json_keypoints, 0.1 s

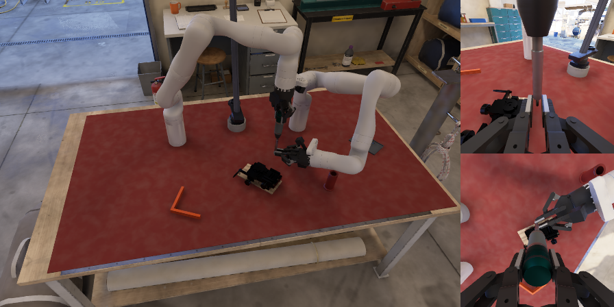R 360 105 340, 0 1 -100, 94 34 0, 34. L 375 122 144, -62 -74 -26, -77 64 0, 12. Camera 1264 -256 1093, -69 12 -71, 17 98 0
{"right": {"points": [360.3, 104.2, 460.2, 335.1, 95.8, 340.1, 385.5, 114.0, 340.3]}, "left": {"points": [449.0, 211.4, 175.7, 362.4, 132.8, 144.5, 387.1, 112.1, 144.4]}}

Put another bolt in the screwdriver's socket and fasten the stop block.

{"right": {"points": [359.0, 104.4, 463.0, 350.1, 101.6, 342.9, 369.2, 108.5, 343.1]}, "left": {"points": [450.1, 212.3, 174.6, 361.5, 135.3, 143.5, 390.4, 111.2, 143.3]}}
